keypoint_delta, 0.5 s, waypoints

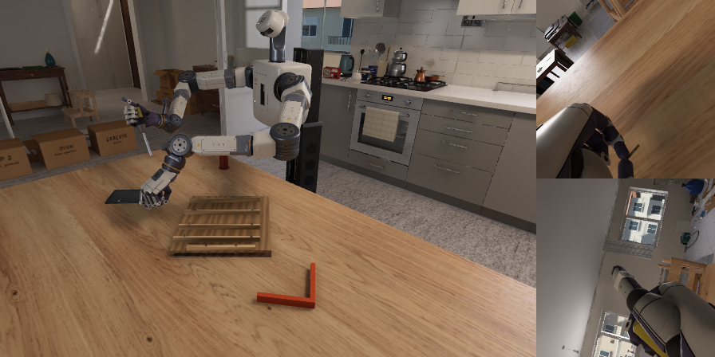R -540 285 1237, -1 -52 -85, -100 6 -2, 0, tips 67 94 80, 21 42 82, 5 40 80, -11 39 78, -29 45 76. L -352 527 871, 0 100 -1, 77 1 64, 0, tips 17 -39 106, 19 -55 108, 7 -45 63, -11 -43 56, -22 -42 51. Base. Camera 564, 1 43 90, 100 -1 0

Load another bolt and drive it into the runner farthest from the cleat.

R500500500500499500500499500t498501501i500499496m500500494r500501495l500500498 L500504535502499494493499514t500496497i501506497m500501502r500500500l501501501 B500500500
